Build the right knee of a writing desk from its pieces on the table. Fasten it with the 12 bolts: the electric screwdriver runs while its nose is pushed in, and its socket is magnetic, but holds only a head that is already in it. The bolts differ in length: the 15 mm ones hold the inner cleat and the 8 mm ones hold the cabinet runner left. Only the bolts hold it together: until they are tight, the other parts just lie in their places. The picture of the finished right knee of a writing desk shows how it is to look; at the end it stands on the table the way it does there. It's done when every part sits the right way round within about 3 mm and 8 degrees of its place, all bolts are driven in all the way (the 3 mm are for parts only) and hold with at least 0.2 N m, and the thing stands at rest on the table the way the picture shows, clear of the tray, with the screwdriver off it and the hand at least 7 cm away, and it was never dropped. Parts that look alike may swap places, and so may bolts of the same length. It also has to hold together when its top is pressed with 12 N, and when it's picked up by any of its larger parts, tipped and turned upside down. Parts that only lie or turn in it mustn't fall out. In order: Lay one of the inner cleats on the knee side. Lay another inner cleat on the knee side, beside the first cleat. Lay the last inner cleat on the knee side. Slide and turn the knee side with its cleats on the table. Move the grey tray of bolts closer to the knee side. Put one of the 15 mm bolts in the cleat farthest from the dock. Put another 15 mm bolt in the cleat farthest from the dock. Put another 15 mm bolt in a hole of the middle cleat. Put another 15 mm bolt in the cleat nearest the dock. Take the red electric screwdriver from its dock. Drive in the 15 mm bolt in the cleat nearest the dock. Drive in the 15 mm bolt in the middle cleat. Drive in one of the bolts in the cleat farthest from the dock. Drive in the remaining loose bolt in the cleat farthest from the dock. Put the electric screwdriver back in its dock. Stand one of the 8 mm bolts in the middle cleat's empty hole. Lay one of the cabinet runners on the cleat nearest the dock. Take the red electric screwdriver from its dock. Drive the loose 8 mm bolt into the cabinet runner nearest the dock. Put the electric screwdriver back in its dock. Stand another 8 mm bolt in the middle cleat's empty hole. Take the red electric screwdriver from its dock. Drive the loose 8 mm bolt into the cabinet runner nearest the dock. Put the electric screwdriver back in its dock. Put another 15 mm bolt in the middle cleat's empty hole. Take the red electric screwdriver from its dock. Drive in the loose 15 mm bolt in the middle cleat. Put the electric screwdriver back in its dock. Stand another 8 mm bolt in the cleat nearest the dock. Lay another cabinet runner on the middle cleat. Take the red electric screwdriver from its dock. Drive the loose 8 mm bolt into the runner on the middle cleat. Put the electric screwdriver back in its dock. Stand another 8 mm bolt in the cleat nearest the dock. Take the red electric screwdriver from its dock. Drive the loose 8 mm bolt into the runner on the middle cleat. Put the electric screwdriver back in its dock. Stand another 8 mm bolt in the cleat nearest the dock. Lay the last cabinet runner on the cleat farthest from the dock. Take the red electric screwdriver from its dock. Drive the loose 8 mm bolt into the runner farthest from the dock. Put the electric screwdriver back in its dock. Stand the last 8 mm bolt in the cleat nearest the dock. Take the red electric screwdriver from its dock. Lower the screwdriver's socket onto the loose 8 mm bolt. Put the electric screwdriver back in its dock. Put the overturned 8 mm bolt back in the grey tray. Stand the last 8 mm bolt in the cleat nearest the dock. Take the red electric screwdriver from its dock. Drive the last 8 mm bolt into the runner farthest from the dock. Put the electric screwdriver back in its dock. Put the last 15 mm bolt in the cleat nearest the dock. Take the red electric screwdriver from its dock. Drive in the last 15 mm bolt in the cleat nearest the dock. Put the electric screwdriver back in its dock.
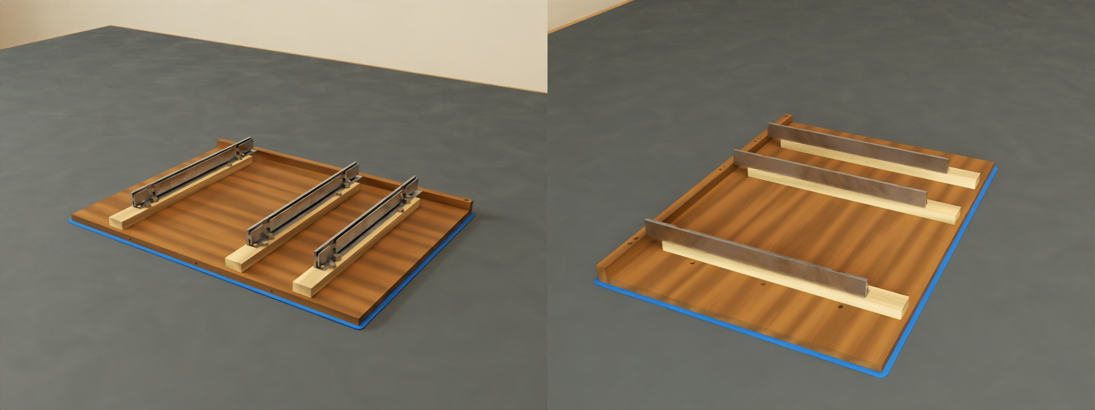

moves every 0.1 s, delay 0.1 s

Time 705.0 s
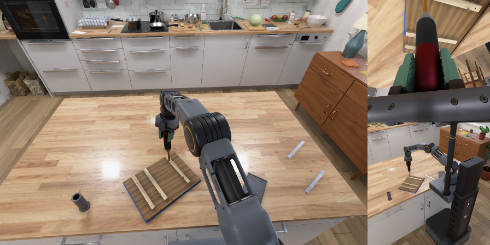C543 R479656392488596476589500455035e514582329

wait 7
R499500500
hold
R500500501
hold
R501500502
R500500502
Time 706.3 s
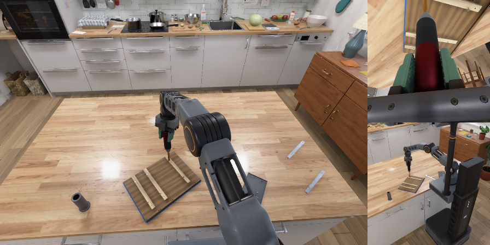C543 R479656392488596476589500455035e514582329

R499500501
hold
R498500500
R499500500
